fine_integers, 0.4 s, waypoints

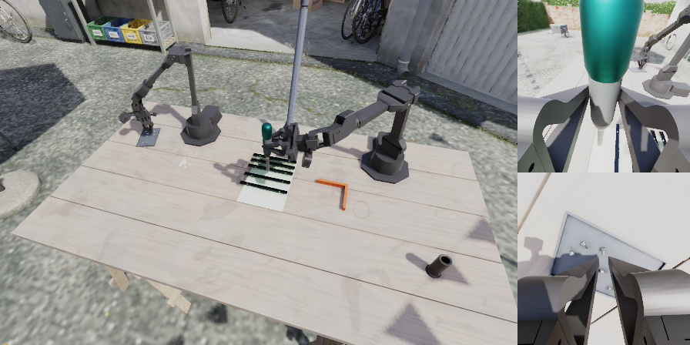R 149 -717 796, 0 0 -100, 68 74 0, 11. L 409 3 1086, 12 -96 -27, -99 -13 1, 29. Camera 1066 196 1683, -64 -22 -73, -29 96 -3
14942,-71728,79579,-11377,-29276,40,1075,40918,259,108590,15134,-13232,11464,2897

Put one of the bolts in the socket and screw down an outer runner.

14802,-71707,77499,-11980,-29008,-6,1075,40919,259,108591,15142,-13224,11447,1899
